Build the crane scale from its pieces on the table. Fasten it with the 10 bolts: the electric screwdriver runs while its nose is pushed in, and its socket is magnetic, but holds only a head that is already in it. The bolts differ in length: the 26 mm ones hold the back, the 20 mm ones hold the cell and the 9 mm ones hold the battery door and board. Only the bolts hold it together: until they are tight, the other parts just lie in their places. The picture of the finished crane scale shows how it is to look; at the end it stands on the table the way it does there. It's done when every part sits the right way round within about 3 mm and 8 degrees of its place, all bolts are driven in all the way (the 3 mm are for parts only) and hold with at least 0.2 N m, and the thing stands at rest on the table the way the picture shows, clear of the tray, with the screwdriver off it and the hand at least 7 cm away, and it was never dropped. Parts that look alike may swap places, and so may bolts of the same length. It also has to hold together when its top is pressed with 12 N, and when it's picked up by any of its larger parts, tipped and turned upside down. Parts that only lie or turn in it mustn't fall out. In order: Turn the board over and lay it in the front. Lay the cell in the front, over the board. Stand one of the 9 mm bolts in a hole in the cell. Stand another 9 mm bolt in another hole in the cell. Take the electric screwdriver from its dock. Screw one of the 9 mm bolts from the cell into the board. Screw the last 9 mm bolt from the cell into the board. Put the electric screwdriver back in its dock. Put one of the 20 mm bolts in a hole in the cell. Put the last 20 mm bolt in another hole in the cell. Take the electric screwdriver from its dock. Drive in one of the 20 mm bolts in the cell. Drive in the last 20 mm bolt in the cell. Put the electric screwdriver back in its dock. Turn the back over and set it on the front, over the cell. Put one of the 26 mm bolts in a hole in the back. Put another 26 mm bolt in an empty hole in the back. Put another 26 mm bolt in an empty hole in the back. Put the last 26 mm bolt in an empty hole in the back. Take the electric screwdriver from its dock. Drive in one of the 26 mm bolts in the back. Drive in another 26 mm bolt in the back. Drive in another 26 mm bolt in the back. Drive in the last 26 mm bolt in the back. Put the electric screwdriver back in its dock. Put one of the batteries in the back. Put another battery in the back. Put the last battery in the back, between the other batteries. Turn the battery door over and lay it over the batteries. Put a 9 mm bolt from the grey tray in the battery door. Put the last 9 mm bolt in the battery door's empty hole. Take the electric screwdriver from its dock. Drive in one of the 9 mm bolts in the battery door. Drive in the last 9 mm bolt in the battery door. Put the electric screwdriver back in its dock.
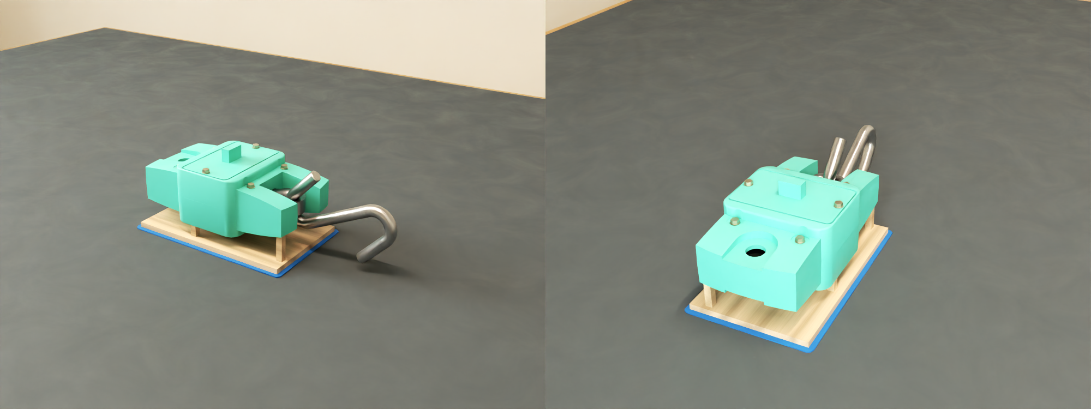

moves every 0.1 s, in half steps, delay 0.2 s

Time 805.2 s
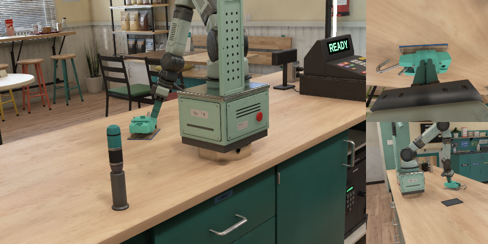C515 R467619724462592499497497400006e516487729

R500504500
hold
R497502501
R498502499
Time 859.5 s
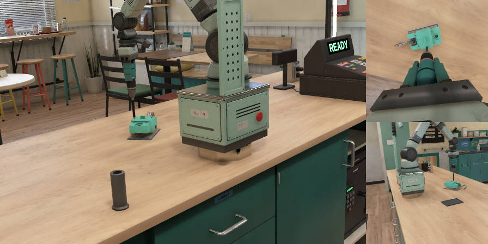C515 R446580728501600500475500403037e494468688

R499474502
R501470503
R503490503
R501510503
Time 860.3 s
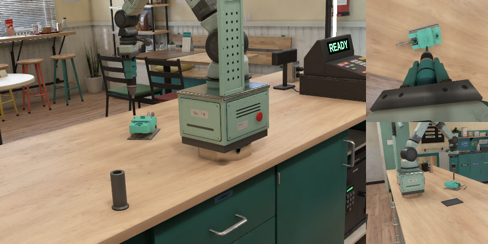C515 R447578728500600501475501403037e495466688

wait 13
R500498500
hold
R499500497
hold
R498502499
R497504501
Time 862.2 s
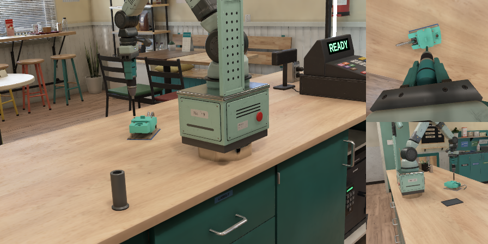C515 R447578728500600501475501403037e495467688

hold
R498500499
R501500498
R501500498499500502500
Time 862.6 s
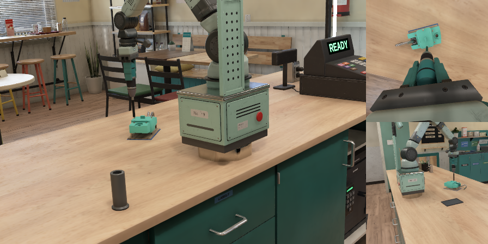C515 R447579728500600501475501403037e494467688

R503500499
R502500501
hold
R499502502
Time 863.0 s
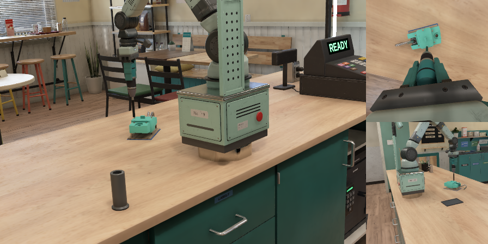C515 R447579728500600501475501403037e495467688

R497502501
hold
R497502497
hold
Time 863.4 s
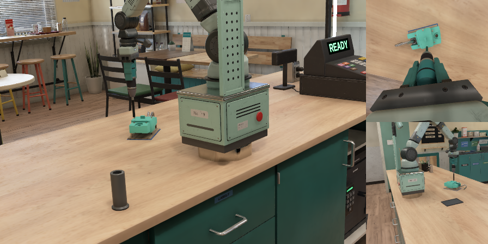C515 R447579728500600500475500403037e494467688

R499502497
R503504499
hold
R502504501
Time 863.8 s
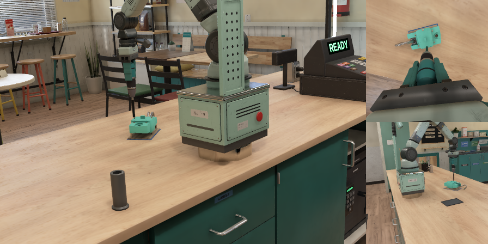C515 R446579728500600501475501403037e494467688

R501504503
hold
R500504500
hold
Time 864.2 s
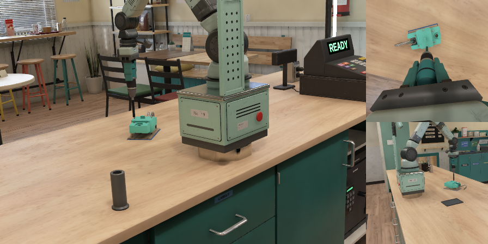C515 R447580728499600501475500403037e495467688

hold
R501504498
hold
R500504500
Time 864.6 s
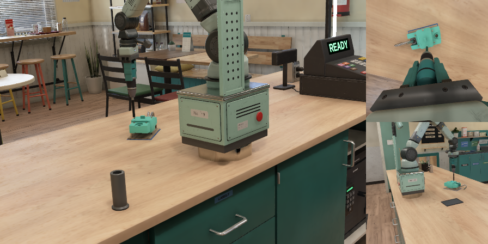C515 R447580728499600500475500403037e494467688

hold
R500506500
R500508500
hold
